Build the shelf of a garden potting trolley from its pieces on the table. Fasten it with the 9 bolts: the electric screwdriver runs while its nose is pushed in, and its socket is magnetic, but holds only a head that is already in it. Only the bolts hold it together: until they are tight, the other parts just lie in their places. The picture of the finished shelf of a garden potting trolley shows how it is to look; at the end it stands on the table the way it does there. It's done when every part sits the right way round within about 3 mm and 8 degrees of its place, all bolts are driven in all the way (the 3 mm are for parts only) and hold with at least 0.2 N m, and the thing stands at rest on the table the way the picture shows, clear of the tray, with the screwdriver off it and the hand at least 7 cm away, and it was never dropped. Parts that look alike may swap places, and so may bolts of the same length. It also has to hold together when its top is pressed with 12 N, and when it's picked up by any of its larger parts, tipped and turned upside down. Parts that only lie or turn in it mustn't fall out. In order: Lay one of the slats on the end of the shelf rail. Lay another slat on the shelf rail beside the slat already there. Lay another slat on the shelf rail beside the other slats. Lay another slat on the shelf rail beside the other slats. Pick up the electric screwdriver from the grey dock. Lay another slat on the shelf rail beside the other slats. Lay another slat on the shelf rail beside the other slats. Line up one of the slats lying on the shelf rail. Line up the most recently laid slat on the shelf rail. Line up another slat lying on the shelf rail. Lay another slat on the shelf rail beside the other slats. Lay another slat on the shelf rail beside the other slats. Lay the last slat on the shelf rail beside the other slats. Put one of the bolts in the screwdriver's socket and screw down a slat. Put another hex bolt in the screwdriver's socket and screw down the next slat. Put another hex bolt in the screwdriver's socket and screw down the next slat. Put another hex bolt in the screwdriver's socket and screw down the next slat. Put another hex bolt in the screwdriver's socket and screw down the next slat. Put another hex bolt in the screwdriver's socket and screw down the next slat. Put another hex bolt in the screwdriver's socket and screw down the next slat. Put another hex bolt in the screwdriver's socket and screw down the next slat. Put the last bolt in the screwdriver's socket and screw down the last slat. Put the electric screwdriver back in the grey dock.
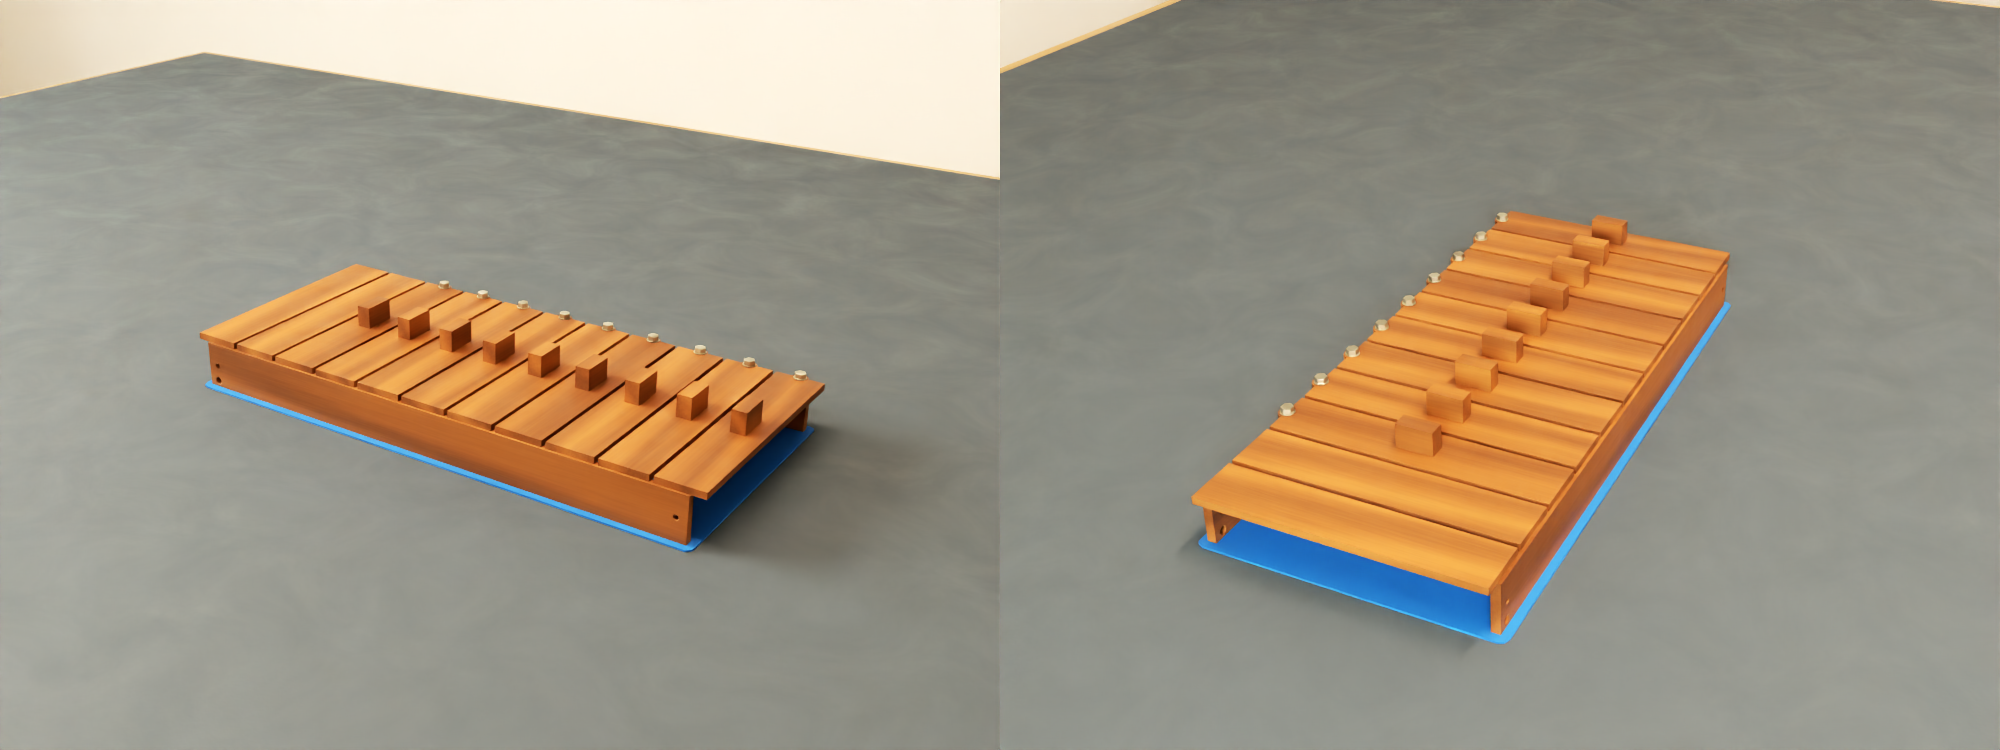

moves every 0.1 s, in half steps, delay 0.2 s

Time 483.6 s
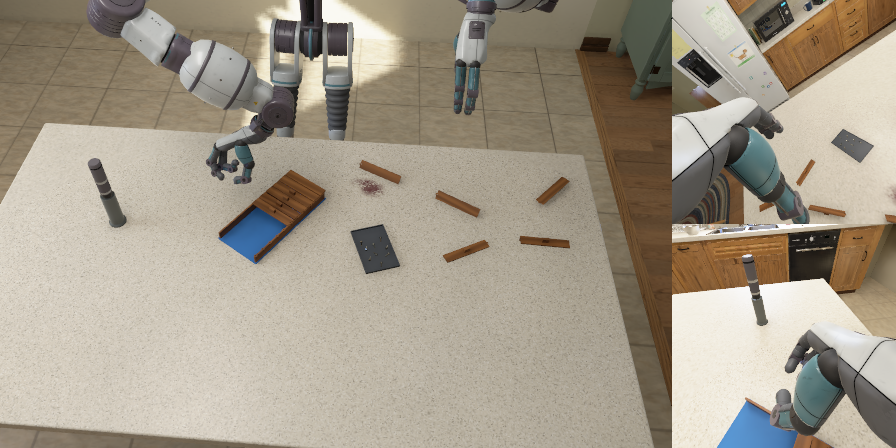C550 R424807544488583445411515543016t524532633i526584635m509554593e371698581 L571730546499600500509500600119t521514652i530370654m506370654e641726651

R404482508468480507500e417492557
R405482510468480507500e397524583
R403484512469480509500e385546610
R401480510466482507500e384550628
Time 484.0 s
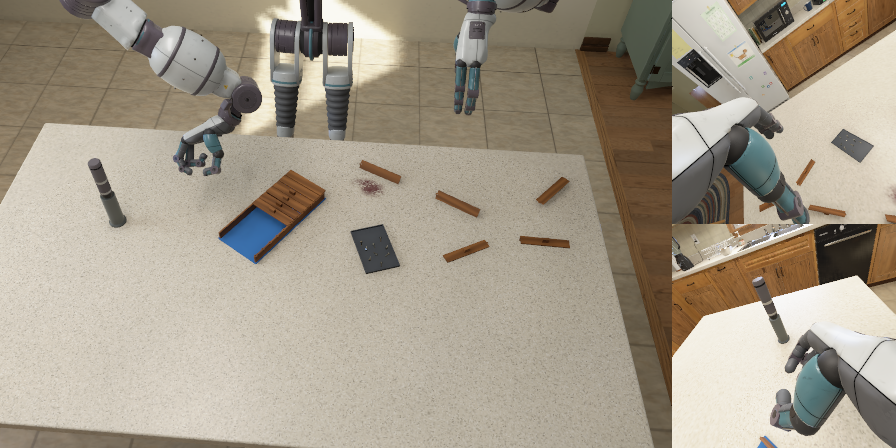C550 R404802544494567426405520525016t524532633i526584635m509554593e353693591 L571730546499600500509500600119t521514652i530370654m506370654e641726651

R399480511464480507500e391546640
R401486512464480507500e402544649
R400482508464480507500e420528645
R398482509464480507500e436514640
